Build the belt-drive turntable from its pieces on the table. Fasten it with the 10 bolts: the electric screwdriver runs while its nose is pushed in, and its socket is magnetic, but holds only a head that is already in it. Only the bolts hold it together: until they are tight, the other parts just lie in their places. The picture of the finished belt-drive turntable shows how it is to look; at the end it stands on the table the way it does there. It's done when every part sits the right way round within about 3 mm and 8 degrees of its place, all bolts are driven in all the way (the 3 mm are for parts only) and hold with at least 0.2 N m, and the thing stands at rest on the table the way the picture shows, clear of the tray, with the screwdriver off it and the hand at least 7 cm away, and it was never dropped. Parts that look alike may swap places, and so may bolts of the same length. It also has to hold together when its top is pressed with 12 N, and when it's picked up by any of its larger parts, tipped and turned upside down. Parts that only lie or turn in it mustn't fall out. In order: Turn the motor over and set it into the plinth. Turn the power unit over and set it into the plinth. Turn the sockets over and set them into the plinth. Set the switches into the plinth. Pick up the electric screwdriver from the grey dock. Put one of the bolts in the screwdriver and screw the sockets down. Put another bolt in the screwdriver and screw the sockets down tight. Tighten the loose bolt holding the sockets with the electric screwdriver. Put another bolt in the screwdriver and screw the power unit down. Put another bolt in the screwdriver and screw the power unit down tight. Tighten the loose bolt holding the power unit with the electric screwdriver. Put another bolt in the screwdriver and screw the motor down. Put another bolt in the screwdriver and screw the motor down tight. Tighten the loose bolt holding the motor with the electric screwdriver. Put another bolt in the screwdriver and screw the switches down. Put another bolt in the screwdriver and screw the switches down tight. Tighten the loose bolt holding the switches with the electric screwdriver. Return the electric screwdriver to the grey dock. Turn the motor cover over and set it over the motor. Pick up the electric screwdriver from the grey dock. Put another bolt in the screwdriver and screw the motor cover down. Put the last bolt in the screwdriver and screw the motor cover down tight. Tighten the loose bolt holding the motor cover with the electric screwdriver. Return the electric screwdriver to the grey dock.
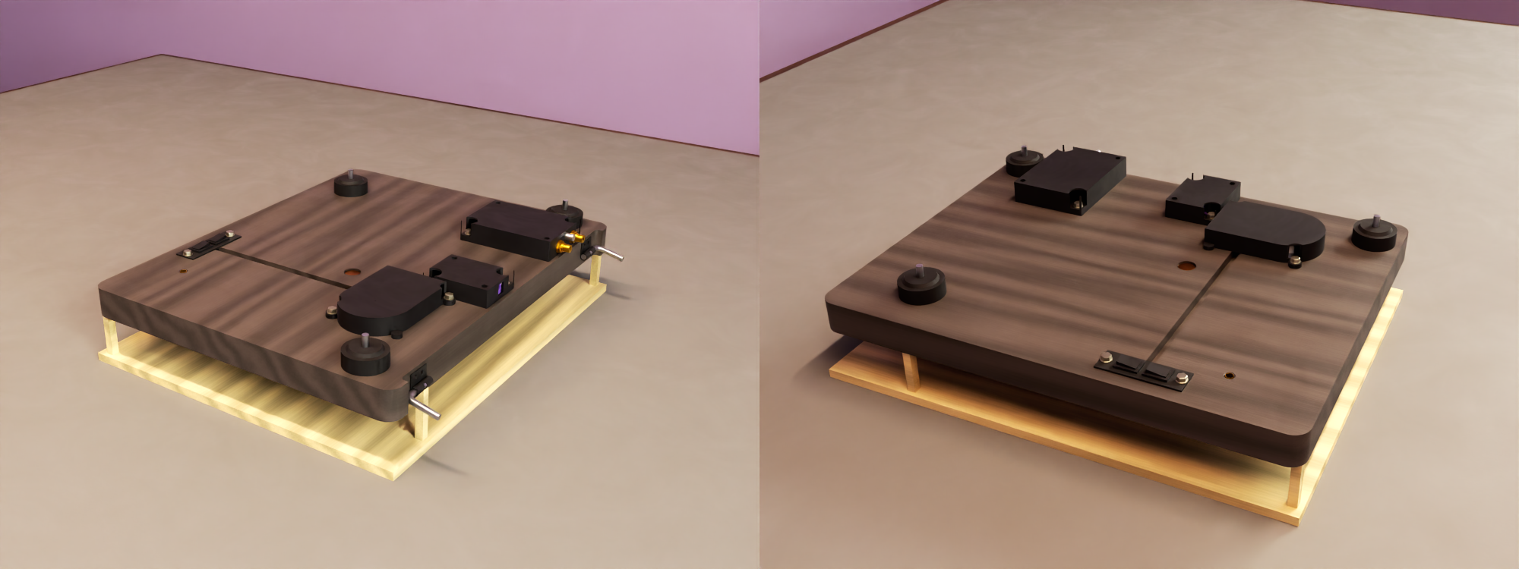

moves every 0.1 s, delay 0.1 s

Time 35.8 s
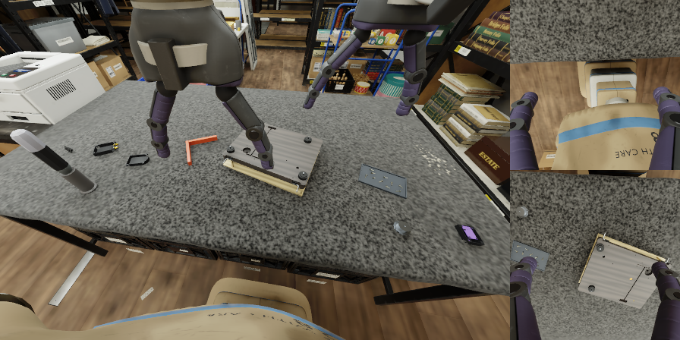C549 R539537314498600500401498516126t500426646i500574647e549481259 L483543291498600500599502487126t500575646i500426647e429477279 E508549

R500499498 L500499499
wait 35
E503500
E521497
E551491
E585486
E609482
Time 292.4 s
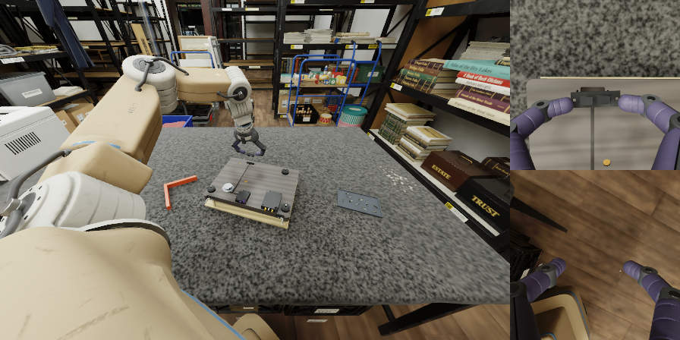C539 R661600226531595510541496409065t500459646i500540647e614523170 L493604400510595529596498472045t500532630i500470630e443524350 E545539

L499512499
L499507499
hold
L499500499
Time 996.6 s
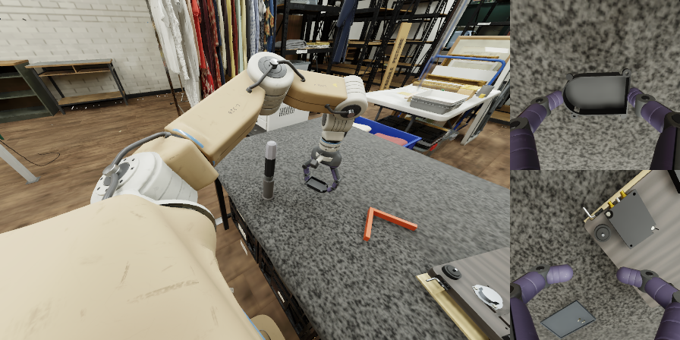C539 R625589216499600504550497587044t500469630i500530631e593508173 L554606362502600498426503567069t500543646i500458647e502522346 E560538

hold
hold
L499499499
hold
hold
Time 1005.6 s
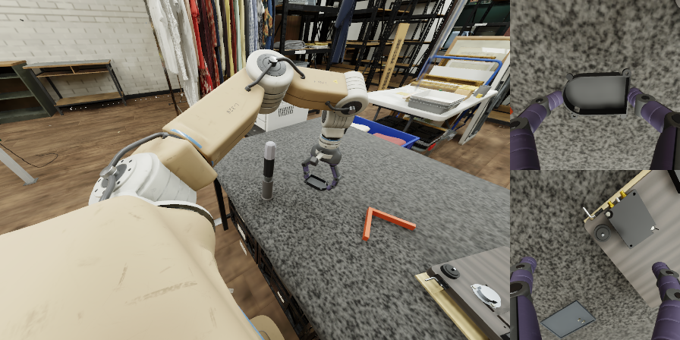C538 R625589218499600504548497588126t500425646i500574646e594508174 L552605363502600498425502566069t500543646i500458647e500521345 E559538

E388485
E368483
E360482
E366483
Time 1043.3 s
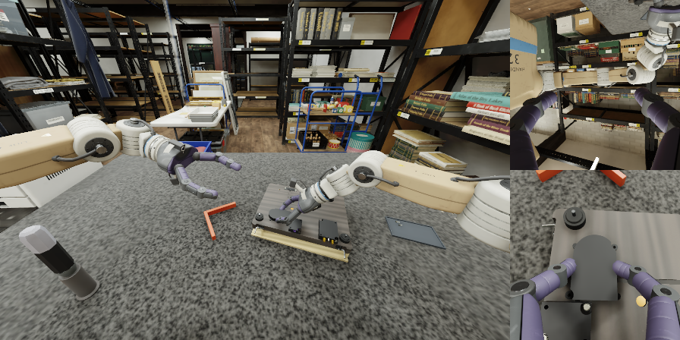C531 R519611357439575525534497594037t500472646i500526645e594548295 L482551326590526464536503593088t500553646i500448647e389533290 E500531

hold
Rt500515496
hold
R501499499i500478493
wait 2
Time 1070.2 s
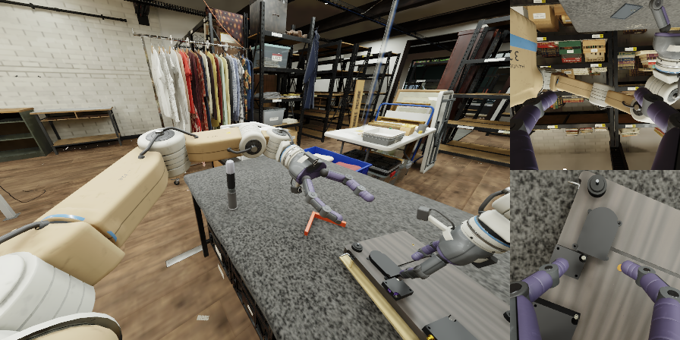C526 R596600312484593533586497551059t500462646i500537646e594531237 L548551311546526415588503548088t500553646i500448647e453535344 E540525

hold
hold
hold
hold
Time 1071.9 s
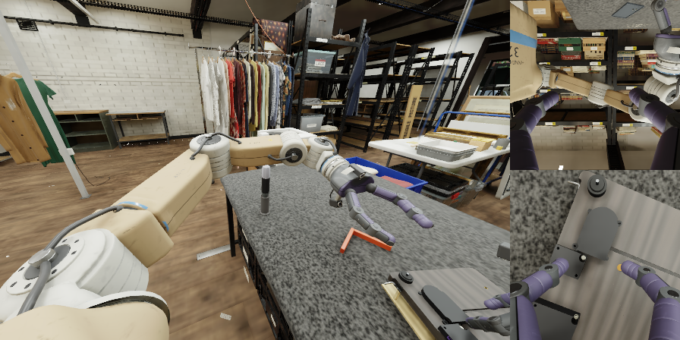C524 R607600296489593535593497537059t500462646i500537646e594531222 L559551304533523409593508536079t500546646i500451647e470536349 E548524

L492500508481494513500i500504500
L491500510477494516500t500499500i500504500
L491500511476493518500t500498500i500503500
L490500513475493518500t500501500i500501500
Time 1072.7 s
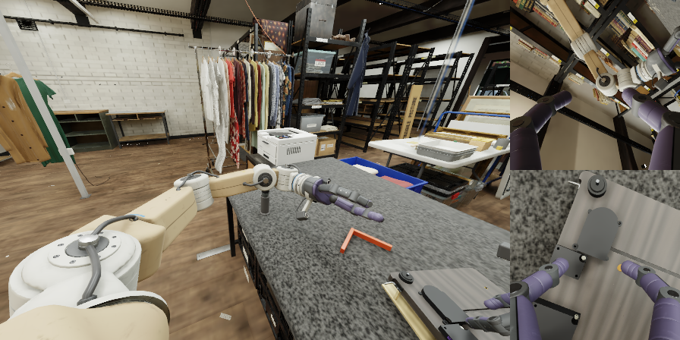C524 R607600296489593534593497537059t500462646i500537646e594531222 L552552318551482416564573524048t500536646i500470645e455564352 E548524

L485503526472494517500t500511501
L483504527473494517500
L481507529473493516500
L480509532472493515500
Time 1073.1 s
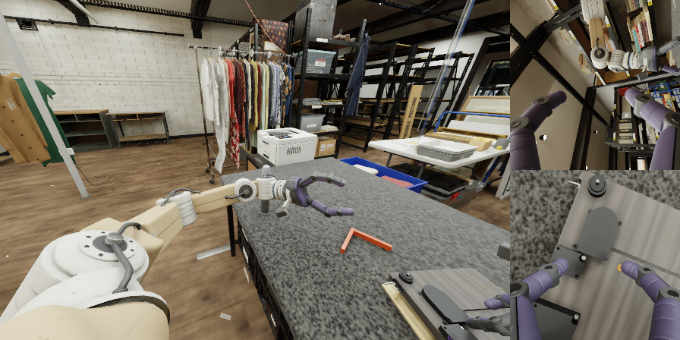C524 R607600296489593535593497537059t500462646i500537646e594531222 L546554329564468430543590499066t500542646i500459647e442576348 E548524

L478511533471493515500e470514486
L477512533471492515500
L476512533472492514500
L475512532473492512500
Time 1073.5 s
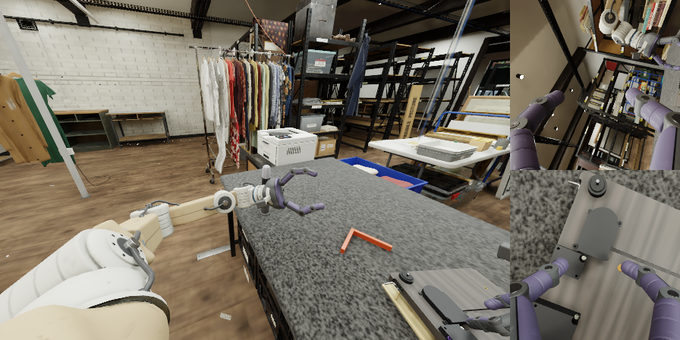C524 R607600296489593535593497537059t500462646i500537646e594532222 L536560348582461458521589459069t500543646i500457647e427582342 E548524

L474513531473491511500
L472515530474490510500
L470516529474490509500
L470515530475489509500e474488488
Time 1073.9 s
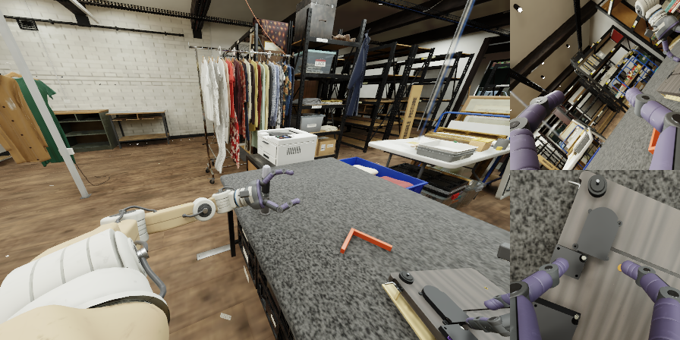C524 R607600296489593535593497537059t500462646i500537646e594532222 L525567363592465485515569430069t500543646i500457647e414581335 E548524

L470515529476489509500
L469515527476488508500
L466515525477487507500
L464514523478486506500
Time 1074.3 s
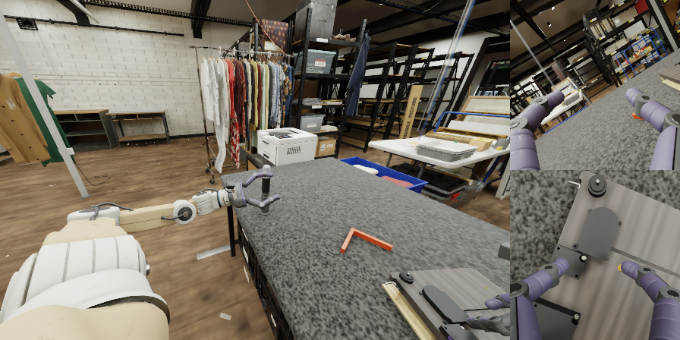C524 R607600296489593535593497537059t500462646i500537646e594531222 L511574377597478512520542412069t500543646i500457647e402574330 E548524

L462513521479485505500
L462512520479484505500
L462511521480484505500e487507475
L463511521481485505500e492512478
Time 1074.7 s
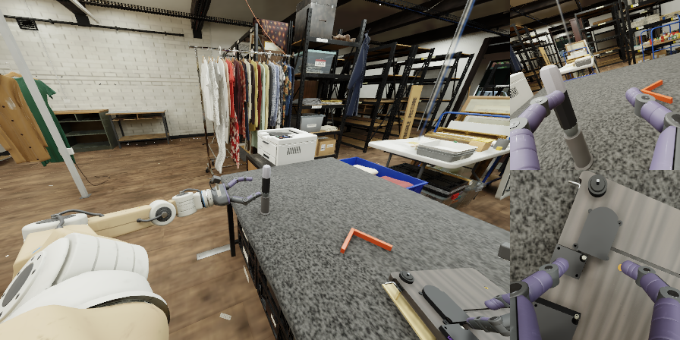C524 R607600296489593535593497537059t500462646i500537646e594532223 L495582388592494538538515409069t500543646i500457647e393572319 E548524

L470510520482486504500e497511487
L490508518488491503500e505508503
L509504516495496502500
L515501513498498502500
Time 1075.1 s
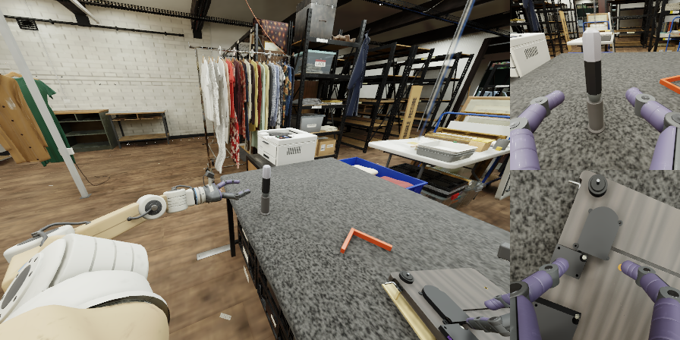C524 R607600296489593535593497537059t500462646i500537646e594532223 L486587398585508552552498415069t500543646i500457647e391577314 E548524

L512500507
L506499502
hold
hold
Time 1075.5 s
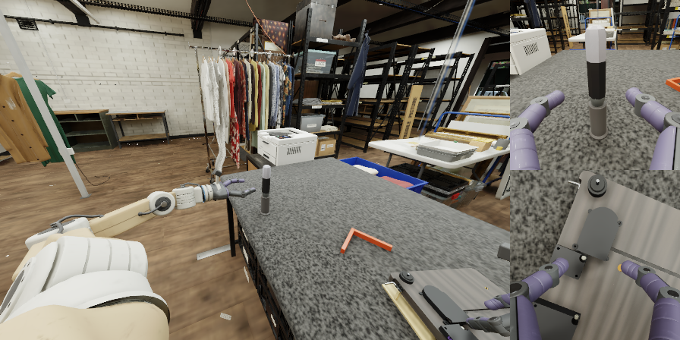C524 R607600296489593534593497537059t500462646i500537646e594532223 L490588401584510553553498416069t500543646i500457647e394576319 E548524

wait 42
L501498499500499500500t500495500i500505500
L507499499500492500500
L515499498501484500500t500495500i500505500
L523499497502476500500t500497500i500504500
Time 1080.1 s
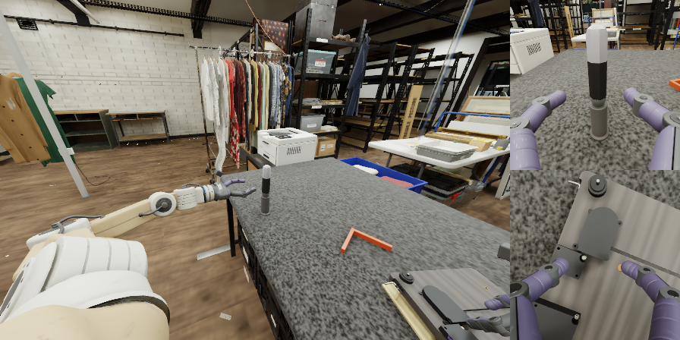C524 R607600296489593534593497537059t500462646i500537646e594532223 L492588401581510557558498418063t500540646i500460647e395577319 E548524

L525499498501470500500t500489498i500515497
L525500500501470500500t500482496i500525494
L525500502500475500500t500502500i500498500
L522501505499485500500t500509502
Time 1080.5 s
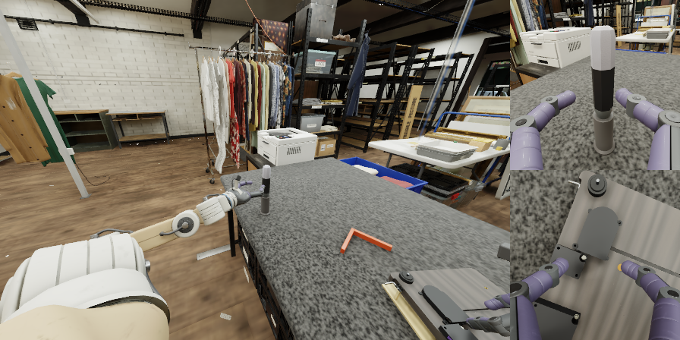C524 R607600296489593535593497537059t500462646i500537646e594532223 L501588403552509585585499448036t500527644i500475644e409593322 E548524

L516501510500493500500
L509501514i500494501
L507500514500499500500
L506500511
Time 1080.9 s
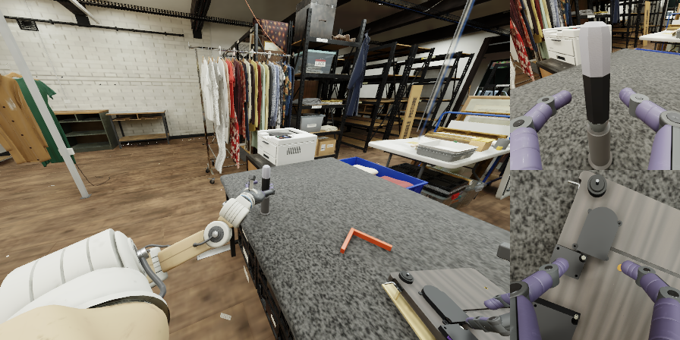C524 R607600296489593534593497537059t500462646i500537646e594532223 L507589408540509591592499460054t500536646i500465646e427604323 E548524

L504499507
L502498503e502497505
L500498500
hold
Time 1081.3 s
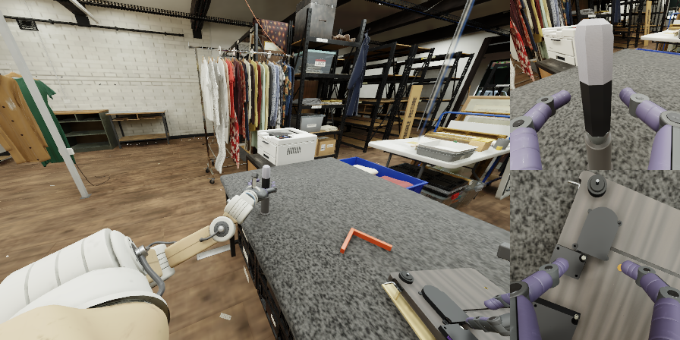C524 R607600296489593534593497537059t500462646i500537646e594531223 L509590412539510592592499461055t500536646i500464647e430603325 E548524

hold
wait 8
L501498498
hold
L501497499
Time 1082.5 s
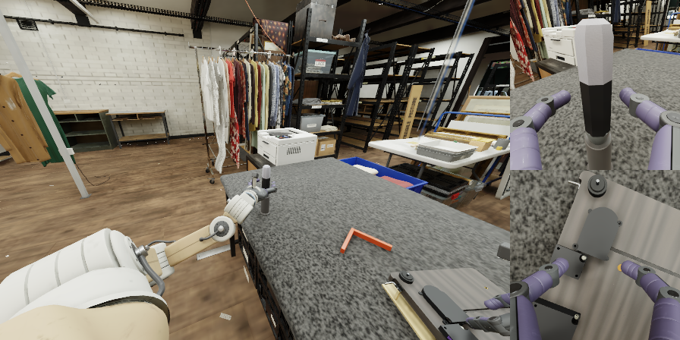C524 R607600296489593534593497537059t500462646i500537646e594531223 L510590412539510591592499461055t500536646i500464647e430603326 E548524

hold
L500498498
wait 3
Lt500495500i500505500
hold
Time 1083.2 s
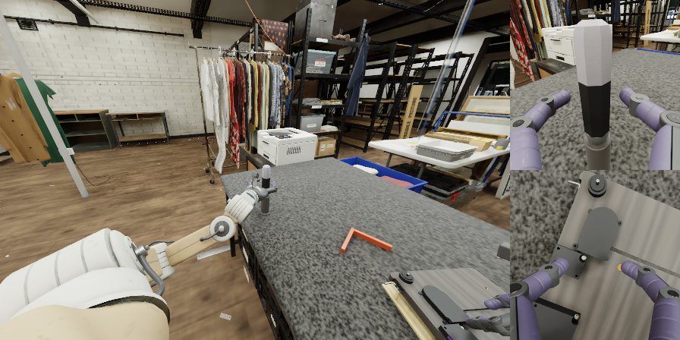C524 R607600296489593534593497537059t500462646i500537646e594531223 L510590411539510591592499461055t500536646i500464647e430603326 E548524

Lt500495500i500505500
Lt500495500i500505500
Lt500495500i500505500
Lt500495500i500505500
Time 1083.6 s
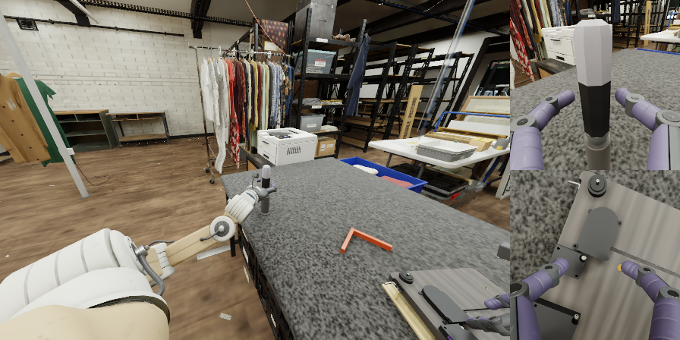C524 R607600296489593534593497537059t500462646i500537646e594531223 L510590411539510591592499461043t500530646i500470647e430603326 E548524

Lt500495500i500505500
Lt500495500i500505500
Lt500495500i500505500
Lt500497500i500505500
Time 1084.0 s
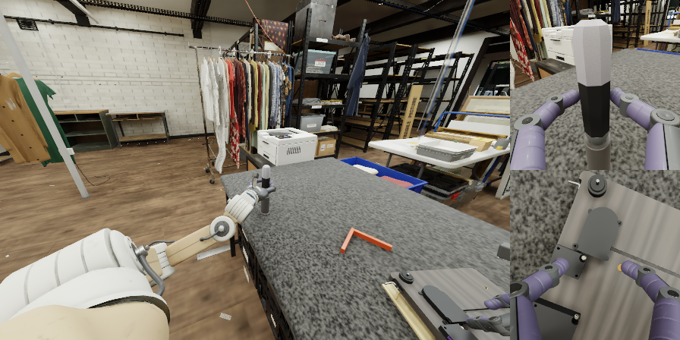C524 R607600296489593534593497537059t500462646i500537646e594531223 L510590411539510591592499461031t500524646i500476647e430603326 E548524

Lt500493498i500510497
Lt500481492i500527488
Lt500471485i500540477
Lt500469484i500543475
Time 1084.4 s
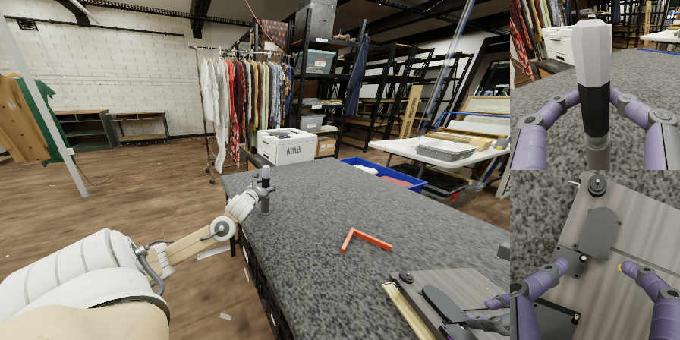C524 R607600296489593534593497537059t500462646i500537646e594531223 L510590411539510591592499461026t500521646i500479646e430603326 E548524

Lt500469484i500543475
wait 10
L500494499
L500490499
L500483499
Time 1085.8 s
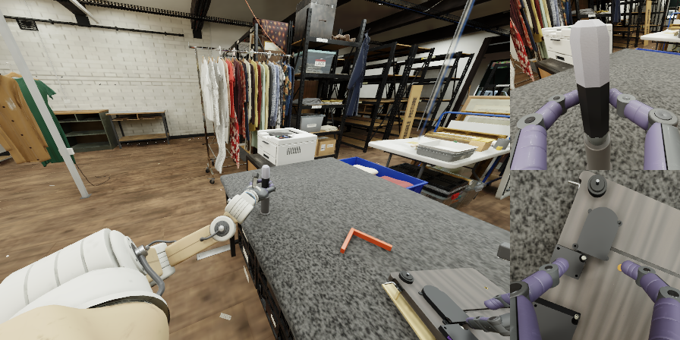C524 R607600296489593534593497537059t500462646i500537646e594531223 L510590412539510591592499461025t500520645i500479646e430603326 E548524

L500478498t500470485
L500473497
L499468498
L500465498e506489513
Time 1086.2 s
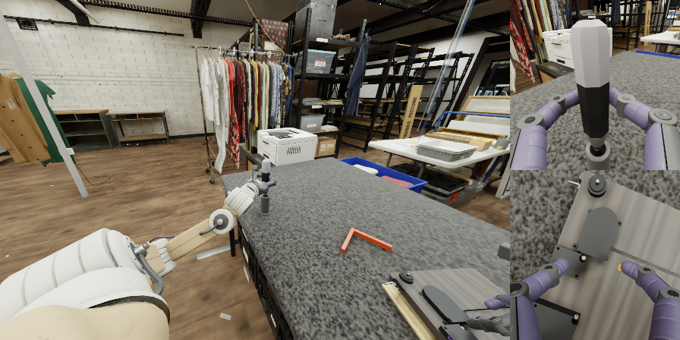C524 R607600296489593534593497537059t500462646i500537646e594531222 L510583411539510592592499461025t500520645i500478646e431601328 E548524

L500463499
L500463498
L500463498
L500470498
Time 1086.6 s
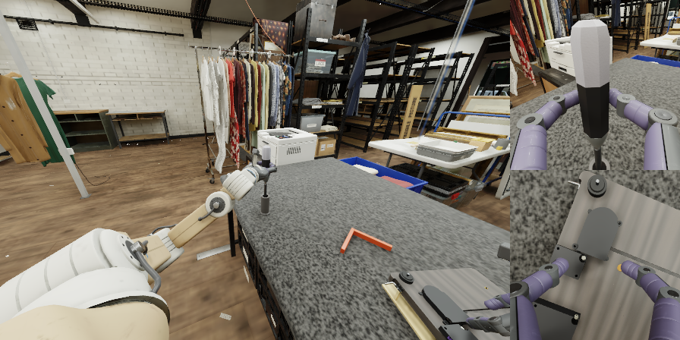C524 R607600296489593534593497537059t500462646i500537646e594531222 L510567411539510592592499461025t500520645i500478646e434597333 E548524

L500479498
L500489498
L499495499
hold
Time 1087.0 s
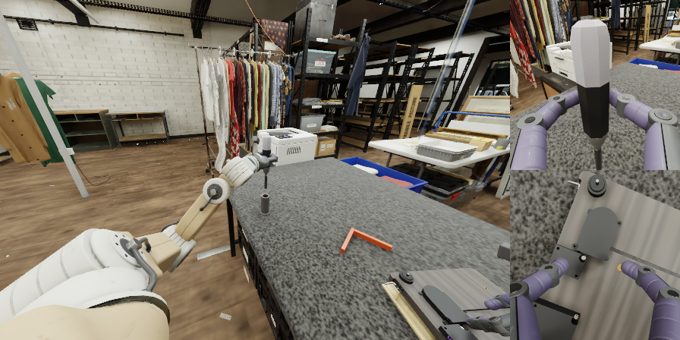C524 R607600296489593534593497537059t500462646i500537646e594531222 L510559411539510592592499461025t500520645i500479646e441597335 E548524

L500497498i500544474
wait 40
Rt500498501i500502501
Rt500489503i500511503
Rt500478503i500523502
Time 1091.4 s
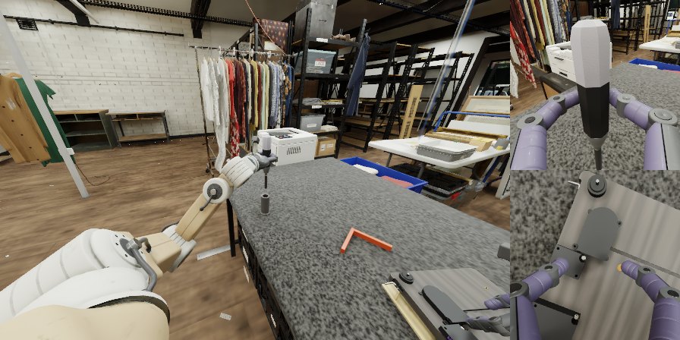C524 R607600296489593534593497537060t500461646i500538647e594531222 L510559411539510591592499461025t500520645i500479646e441597335 E548524

Rt500469499i500530499
Rt500478498i500525497
Rt500486497
Rt500494498
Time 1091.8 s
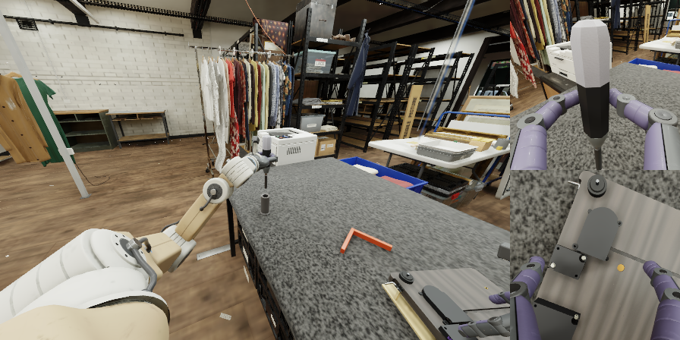C524 R607600296489593534593497537121t500430648i500568648e594531222 L510559411539510591592499461025t500520645i500479646e441597335 E548524

hold
Rt500500499
Rt500501500
E499500
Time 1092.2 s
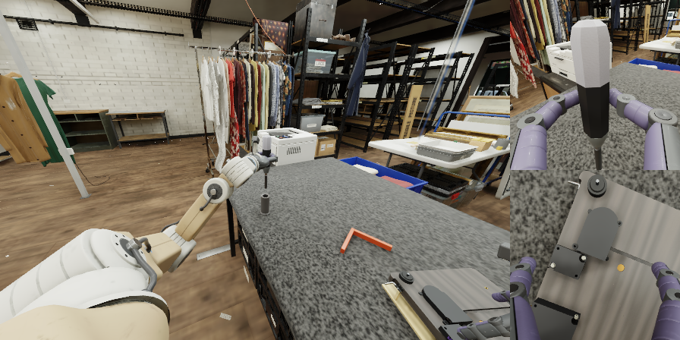C524 R607600296489593534593497537126t500425646i500574646e594531222 L510559411539510591592499461025t500520645i500479646e441597335 E548524

E487502
E463507
E432514
E400520
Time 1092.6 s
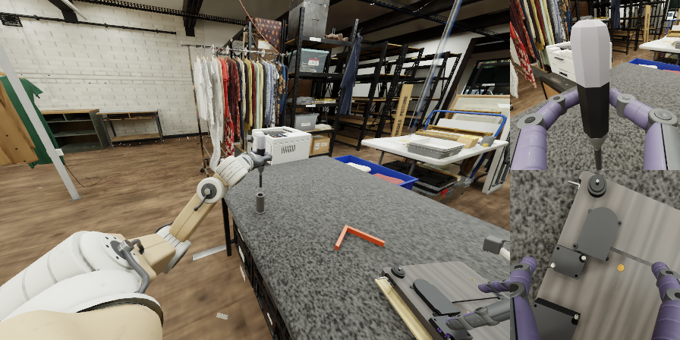C525 R603600302487593534590497543126t500426646i500574646e594531228 L500558412534510594594499466025t500520645i500479646e435597332 E545525

E374525
E356528
E348530
E352529
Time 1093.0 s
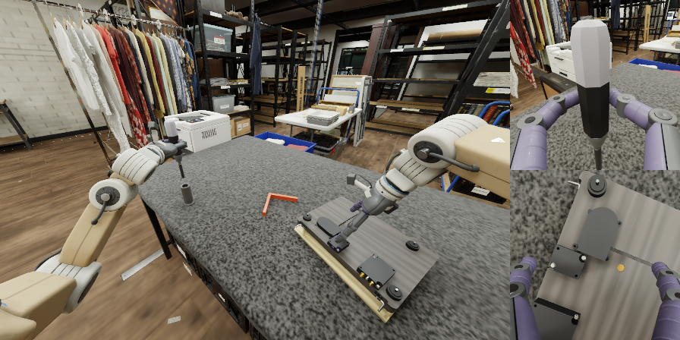C531 R555598345473593524559497581126t500426646i500574646e583529275 L412556392485510598599499515025t500520645i500479646e393595290 E516530

E366526
E389522
E420516
E454509
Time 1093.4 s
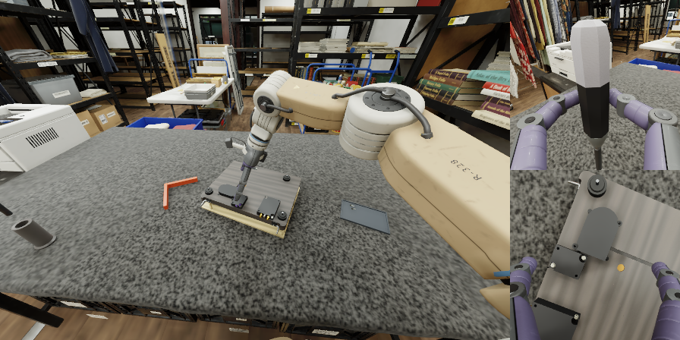C538 R478595358464593504503497600126t500426646i500574646e540527317 L333554315432510572573499569025t500520645i500479646e376592221 E482537

hold
hold
hold
hold
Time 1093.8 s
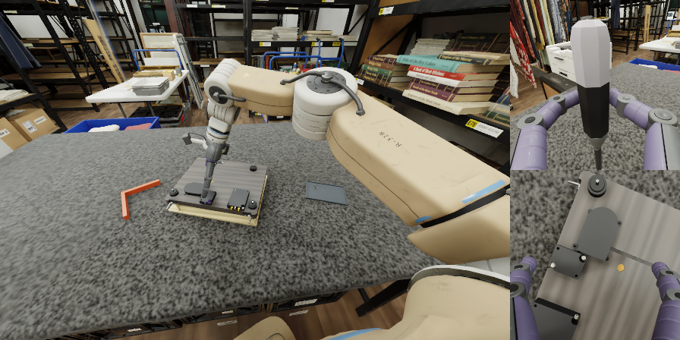C539 R458595354464593498487497599126t500426646i500574646e526526323 L322553289421510561561499579025t500520645i500479646e379592203 E473539

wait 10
Rt500501500i500499500
R506498500t500513500i500488500 Le497496499
R513497502501502499500i500488500
R523496505502503498500t500511500i500489500
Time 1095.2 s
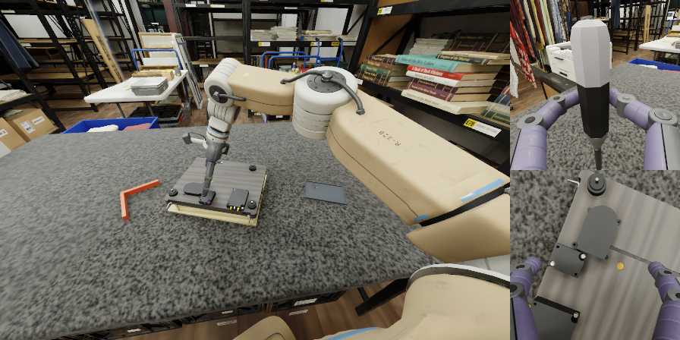C539 R459594354464593498487497599115t500434646i500566647e527526323 L322553288421510560561499579025t500520645i500479646e379591202 E472539

R532495508502504497500t500507500i500489500
R540493510502506495500t500505500i500489500
R544493512503506495500t500505500i500489500
R546492513503506495500t500506500i500489498e527491505
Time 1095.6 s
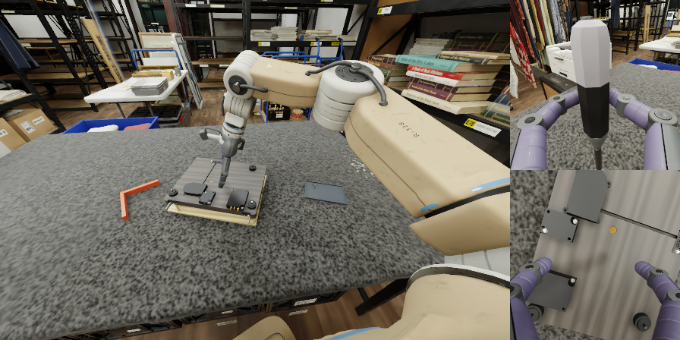C539 R473592359469595504494494600092t500444646i500552647e537524327 L322553288421510561561499579025t500520645i500479646e378591202 E472539

R547493514503507494500t500507500i500488494e525487502
R546495513502507494500t500508500i500488488
R547498511502506495500t500508498i500488486e525490499
R548502509502506495500t500508495i500489490
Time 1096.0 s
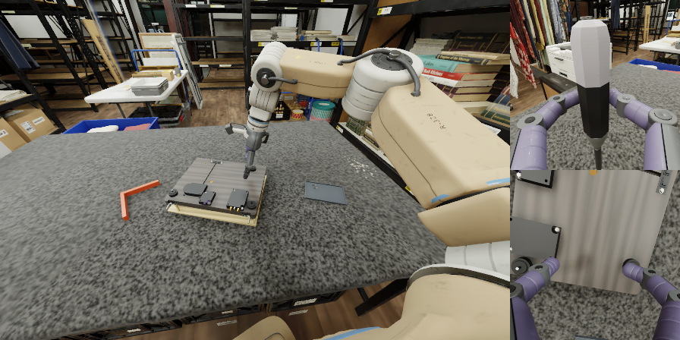C539 R493591365478597511504490599067t500453646i500536638e551520329 L322553288421510561561499579025t500520645i500479646e378591201 E472539

R548503507501506495500t500508491i500490495
R548505506501507495500t500509489i500490499e524499500
R548507505501507495500t500511489i500488500e523496497
R548508504500506495500t500509493i500488500
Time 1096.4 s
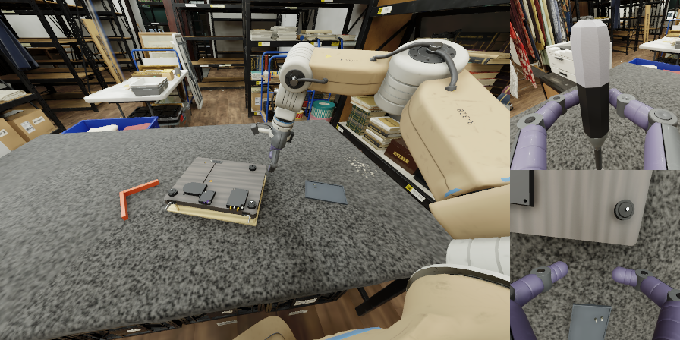C539 R514593369486598515513487598042t500465635i500523631e565517328 L322553288421510561561499579025t500520645i500479646e378591202 E472539

R547510504500506495500t500507497i500489500
R545514502500505496500t500505499i500494499
R546518500500505496500t500505500i500497500e525509498
R545520499499505496500t500511500
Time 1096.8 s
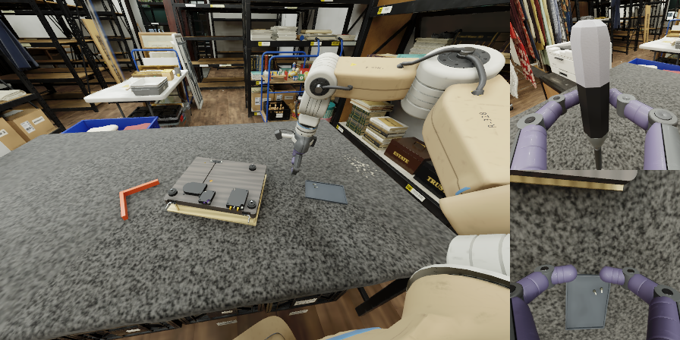C539 R534598370494599516520486597021t500474630i500512631e577519327 L322553288421510561561499579025t500520645i500479646e378591202 E472539

R544521498499505497500t500504499i500497498
R543523498499505497500t500508496i500487493
R541522497499505497500t500512492i500479485
R531522497500504498500t500515491i500479484
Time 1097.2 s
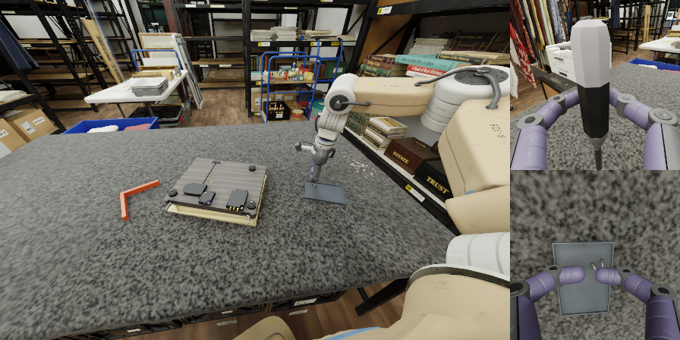C539 R553609369499599514527487595004t500484628i500504627e589525325 L322553288421510561561499579025t500520645i500479646e378591201 E472539

R516521498500502499500t500510496i500489494
R506517499t500501504i500511507
R501512499
R500507499t500499503
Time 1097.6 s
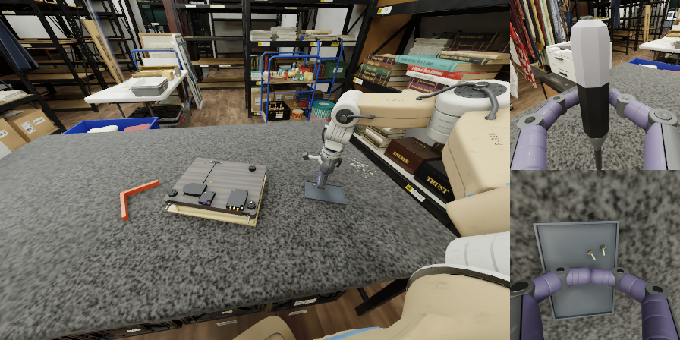C539 R559617369501599513529487595000t500489627i500502626e593530324 L321553288421510561561499579025t500520645i500479646e378591201 E472539

hold
Rt500500501
hold
hold
hold
hold
hold
hold
hold
hold
hold
hold
hold
hold
hold
hold
hold
hold
hold
Li500544473
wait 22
R500501499500495500500
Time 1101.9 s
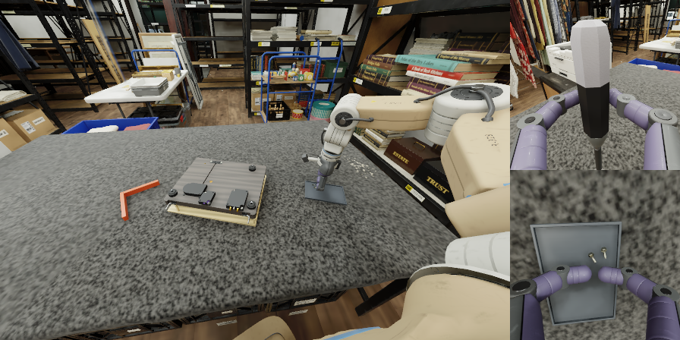C539 R559620369501599514529487595006t500488630i500511631e593531324 L321553288421510560561499579025t500520645i500479646e378591201 E472539

R500507500500485500500
R500511500500483500500
R500511500500490500500
R501507499
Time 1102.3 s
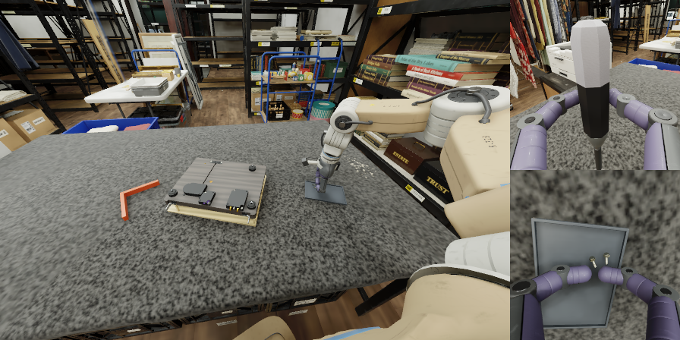C539 R559623369499599514513487598006t500488630i500511631e593533324 L321553288421510560561499579025t500520645i500479646e378591201 E472539

hold
hold
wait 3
Rt500505500i500495500
hold
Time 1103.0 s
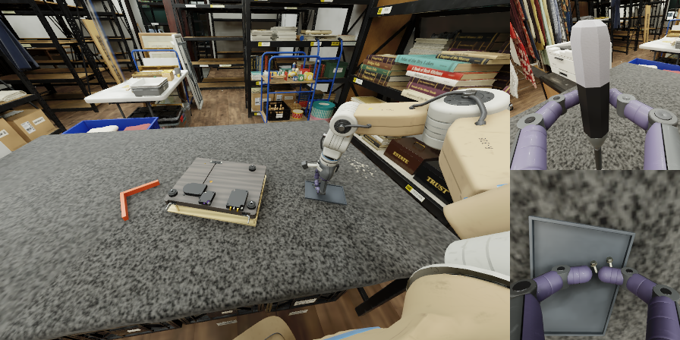C539 R559625369499599514511487599005t500489630i500511631e593534324 L322553288421510560561499579025t500520645i500479646e378591201 E472539

Ri500495500
Rt500499500i500498499
Rt500502499i500495497
hold
